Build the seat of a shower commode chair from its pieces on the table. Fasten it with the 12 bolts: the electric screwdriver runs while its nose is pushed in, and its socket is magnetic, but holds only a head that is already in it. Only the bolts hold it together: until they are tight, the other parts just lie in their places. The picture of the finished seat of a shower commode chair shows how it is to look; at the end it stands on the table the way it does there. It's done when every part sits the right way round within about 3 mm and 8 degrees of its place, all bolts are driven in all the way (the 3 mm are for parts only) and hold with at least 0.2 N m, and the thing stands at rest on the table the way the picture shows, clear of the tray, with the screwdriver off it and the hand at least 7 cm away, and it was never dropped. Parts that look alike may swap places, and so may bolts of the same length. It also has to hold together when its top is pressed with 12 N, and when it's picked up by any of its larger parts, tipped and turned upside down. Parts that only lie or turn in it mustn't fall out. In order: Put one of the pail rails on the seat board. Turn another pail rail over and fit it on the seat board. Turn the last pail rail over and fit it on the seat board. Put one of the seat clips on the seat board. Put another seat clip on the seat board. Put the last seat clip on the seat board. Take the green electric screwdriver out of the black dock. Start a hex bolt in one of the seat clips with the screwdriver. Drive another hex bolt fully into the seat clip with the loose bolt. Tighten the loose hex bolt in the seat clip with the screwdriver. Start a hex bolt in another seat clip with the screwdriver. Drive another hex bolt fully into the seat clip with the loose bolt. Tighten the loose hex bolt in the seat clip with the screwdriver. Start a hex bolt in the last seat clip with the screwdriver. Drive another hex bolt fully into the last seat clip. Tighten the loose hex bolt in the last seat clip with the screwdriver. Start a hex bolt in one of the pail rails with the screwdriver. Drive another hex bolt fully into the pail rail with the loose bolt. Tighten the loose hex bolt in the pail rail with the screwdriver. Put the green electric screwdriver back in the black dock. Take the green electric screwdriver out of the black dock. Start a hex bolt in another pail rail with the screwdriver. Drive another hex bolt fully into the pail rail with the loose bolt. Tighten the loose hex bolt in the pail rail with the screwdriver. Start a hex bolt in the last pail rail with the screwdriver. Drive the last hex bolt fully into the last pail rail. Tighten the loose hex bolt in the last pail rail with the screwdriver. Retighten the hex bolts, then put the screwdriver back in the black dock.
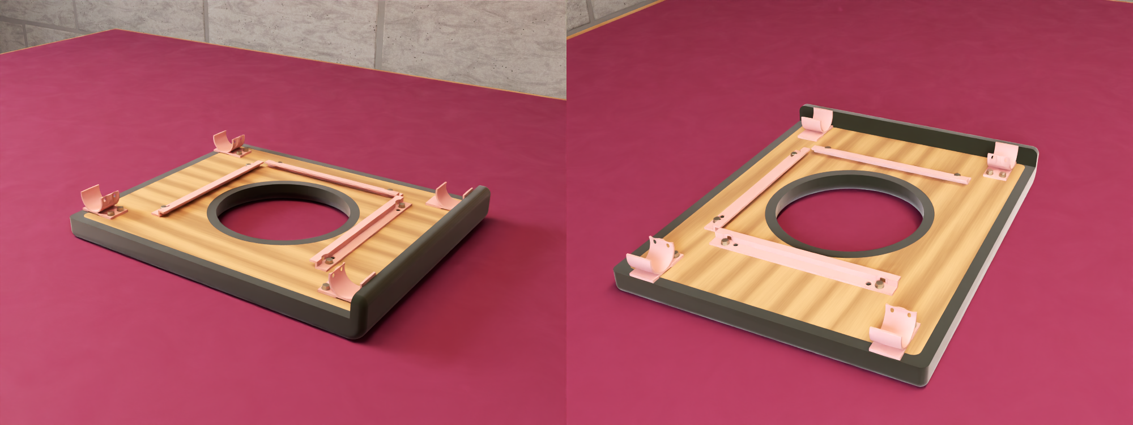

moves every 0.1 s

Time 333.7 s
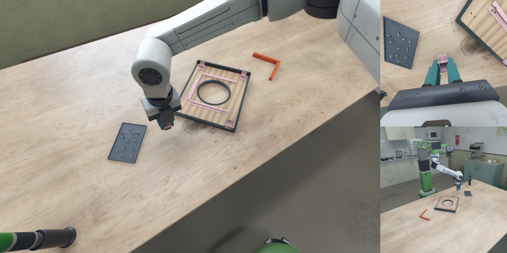C559 R483618324500600499593500537021e557523328 E469559

R516499540501537501500
R517499539500537500500
R516501536500534500500
R513505531500527500500
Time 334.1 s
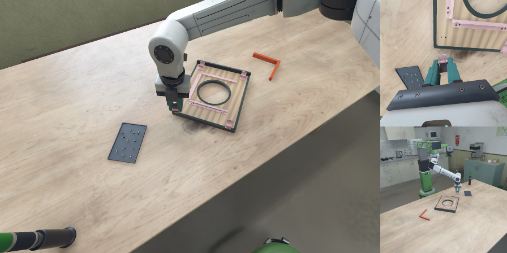C559 R490618341499600500599501484021e563524328 E469559

R508510522501519500500
R504515512501511500500
R501514504
R501507501
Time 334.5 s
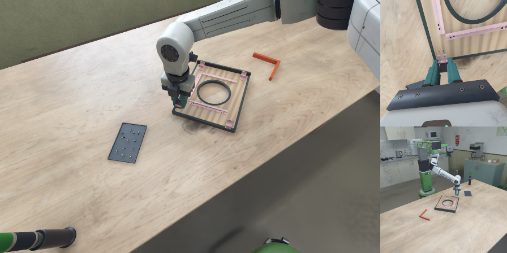C559 R492623347499600501594501465021e564528328 E469559

R500501500500500500500
hold
hold
hold
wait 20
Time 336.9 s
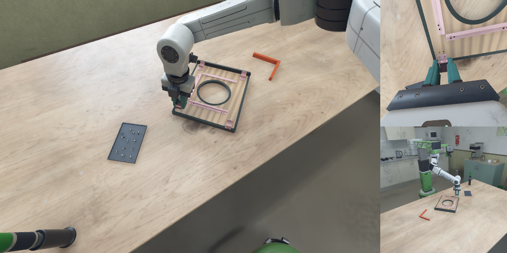C559 R492624347499600501594501465021e563528328 E469559

R500502500
R499505500
R499509499
R499512500
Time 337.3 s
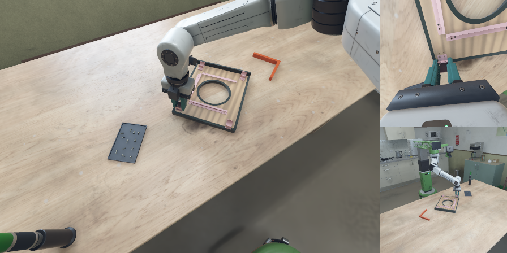C559 R492627347500600500594501465021e563530328 E469559

R499513500
R499512500
R499509499
R500506500
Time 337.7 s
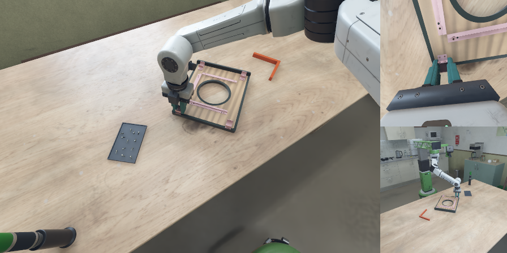C559 R492631347499600500594501465021e561533328 E469559

R500504500
hold
R500501500
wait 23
R501500501
hold
